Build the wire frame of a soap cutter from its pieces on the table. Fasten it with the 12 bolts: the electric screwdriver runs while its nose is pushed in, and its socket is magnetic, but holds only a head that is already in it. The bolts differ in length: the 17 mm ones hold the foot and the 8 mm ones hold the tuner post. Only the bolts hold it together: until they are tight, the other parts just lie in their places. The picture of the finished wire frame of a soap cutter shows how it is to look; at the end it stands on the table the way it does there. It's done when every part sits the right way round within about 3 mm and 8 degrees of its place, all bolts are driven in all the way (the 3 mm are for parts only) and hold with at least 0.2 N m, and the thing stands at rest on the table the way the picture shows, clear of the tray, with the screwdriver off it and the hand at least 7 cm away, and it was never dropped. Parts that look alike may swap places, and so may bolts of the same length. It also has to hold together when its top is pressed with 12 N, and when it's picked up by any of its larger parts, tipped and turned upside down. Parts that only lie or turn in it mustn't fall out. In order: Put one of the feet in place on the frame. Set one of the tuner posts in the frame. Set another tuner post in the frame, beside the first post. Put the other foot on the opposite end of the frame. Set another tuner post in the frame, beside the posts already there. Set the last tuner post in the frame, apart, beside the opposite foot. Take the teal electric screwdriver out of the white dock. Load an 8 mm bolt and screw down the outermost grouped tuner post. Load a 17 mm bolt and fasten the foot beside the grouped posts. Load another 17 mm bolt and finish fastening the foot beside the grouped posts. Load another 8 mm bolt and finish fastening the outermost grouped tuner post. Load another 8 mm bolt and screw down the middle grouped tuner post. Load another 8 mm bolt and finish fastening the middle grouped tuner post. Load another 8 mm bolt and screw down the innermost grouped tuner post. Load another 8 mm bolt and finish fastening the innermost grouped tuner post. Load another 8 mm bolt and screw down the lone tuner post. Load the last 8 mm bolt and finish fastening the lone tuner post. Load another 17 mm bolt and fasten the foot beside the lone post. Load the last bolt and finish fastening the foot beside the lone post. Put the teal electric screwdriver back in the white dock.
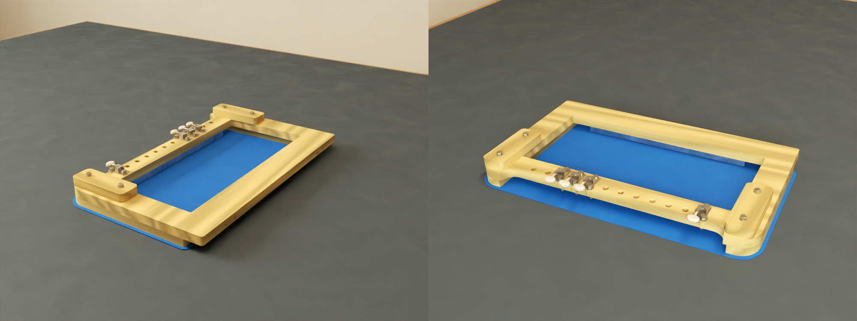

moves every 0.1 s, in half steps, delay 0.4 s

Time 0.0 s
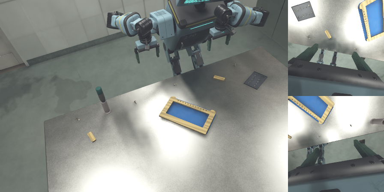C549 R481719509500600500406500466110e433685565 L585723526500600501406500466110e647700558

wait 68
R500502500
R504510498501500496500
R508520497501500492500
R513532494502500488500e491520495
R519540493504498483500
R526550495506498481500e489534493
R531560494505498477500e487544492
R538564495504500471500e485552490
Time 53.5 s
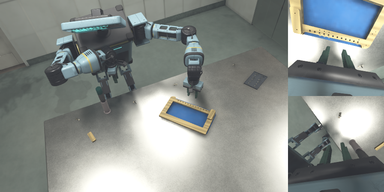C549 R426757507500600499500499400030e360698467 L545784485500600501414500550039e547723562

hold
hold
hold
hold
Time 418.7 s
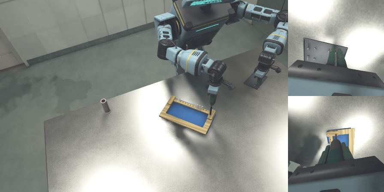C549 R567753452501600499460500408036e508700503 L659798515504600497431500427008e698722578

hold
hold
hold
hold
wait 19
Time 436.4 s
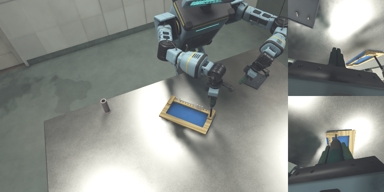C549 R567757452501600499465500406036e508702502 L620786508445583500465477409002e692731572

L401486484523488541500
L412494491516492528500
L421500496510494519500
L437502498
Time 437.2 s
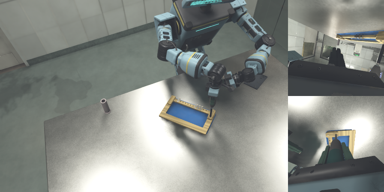C549 R567757452501600499465500406036e508702502 L576779500405532502498499400002e671755563

hold
hold
hold
hold
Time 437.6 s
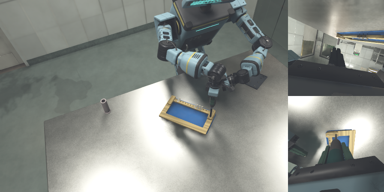C549 R567757452501600499465500406036e508702502 L570779500405531502498500400002e668756561

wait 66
R500494500
R500490502
R501484506500496500500
R501474520498484500500
R503464536496472501500e477472509
R505460558494456503500
R507460574492444503500
R507460582492436503500
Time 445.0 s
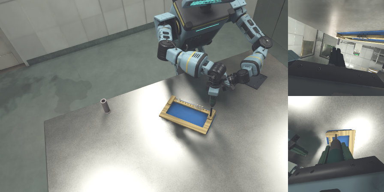C549 R567756452501600499466500406036e508701503 L570779500405531502498500400002e668756562

R505460586493432505500e466472516
R506460596491426507500 Le504494498
R509458600491424507500
R508460596491430507500
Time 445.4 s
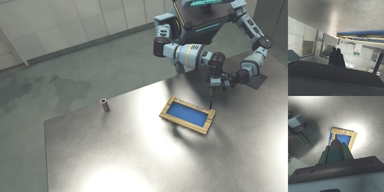C549 R568749463500600495495495400036e501696505 L570779500405531502498500400002e668756562

R506472590493440509500e491476511
R505480582495454507500
R505488574497468504500
R506500562499482504500
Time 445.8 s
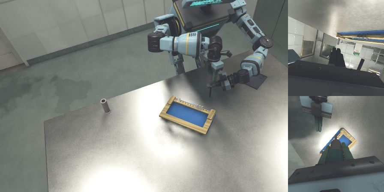C549 R570740483501599488547489413036e495690508 L570779500405531501498500400002e668755561

R506504548500492502500
R504504530
R502500514e501494504
R501500506
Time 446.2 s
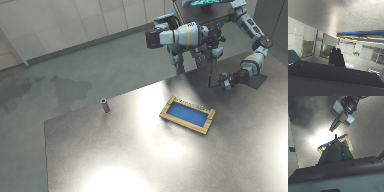C549 R571736500501599483575489435036e493686510 L570779501405531502498500400002e668755561

R499498504
R499498504
R500498502
hold
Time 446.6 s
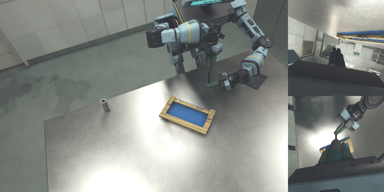C549 R572737507500599483578489438036e494685510 L570779500405531502498500400002e668755561

hold
hold
hold
hold
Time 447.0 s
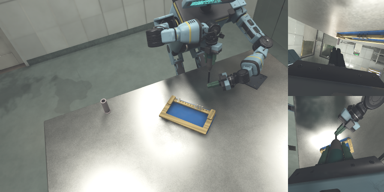C549 R571737508500599483578489438036e494684511 L570779500405531502498500400002e668755561

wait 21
R498500500
R498502498
R495506495
R493508495
R494508497
R496506499
R498506500
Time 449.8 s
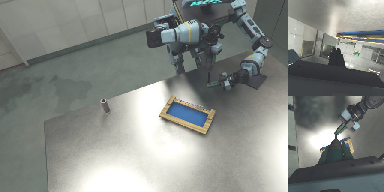C549 R571738508500599483577489438036e494685510 L570779500405531502498500400002e668755561

R498504500
R498502498
R500500498
R501498494504502499500
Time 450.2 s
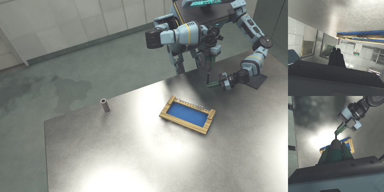C549 R570740507500599483577489438036e493686510 L570779500405531502498500400002e668755561

R500496486512508498500
R499496478518514498500 L500498500
R499496474520518497500
R499498478518524498500e502504498
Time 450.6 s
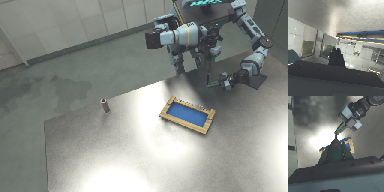C549 R570741506500599484577490437036e493687510 L570779501405531502498500400002e668755561

R500498486512536498500
R499496494506546499500
R500496498502548500500
R500496500500550500500
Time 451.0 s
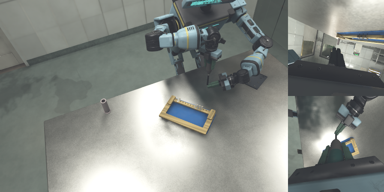C549 R570740502500600497570497428036e492689509 L570779500405531501498500400002e668755561

R500498500500552500500e501484506
R500498502500554500500
R500496502500554500500
R500498502500552500500
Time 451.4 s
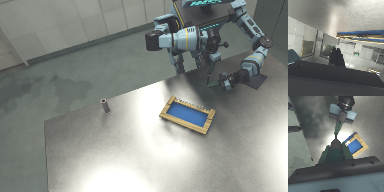C549 R570740500501600501538500407036e492688509 L570779500405531502498500400002e668755561

R500496500500552500500
R500496500500552500500e500502500
R500496500500552500500
R500498500500544500500
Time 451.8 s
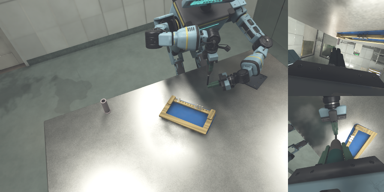C549 R570740501501600500504500400036e492686510 L570779500405531502498500400001e668755561

R500498500500528500500
R500498502498512500500
R500498502498500500500
R500498500500496500500
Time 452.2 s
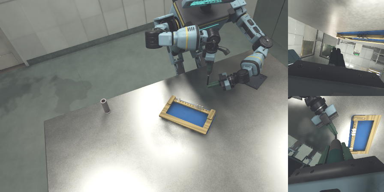C549 R570740501501600500466500406036e492686510 L570779500405531502498500400001e668755561

R500496500500496500500
hold
R500494500
hold
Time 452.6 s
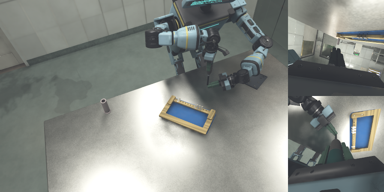C549 R570740501501600499460500409036e492686510 L570779500405531502498500400002e668755561

hold
hold
hold
hold
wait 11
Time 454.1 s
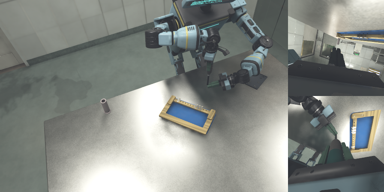C549 R570740501501600499460500408036e492686510 L570779500405530502498500400002e668755561

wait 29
L500502502500500500514
L500502502500500500507
hold
hold
R500496500
R500492500 L508496499
R498488498 L520494499
R492490487 L536490501496502499500
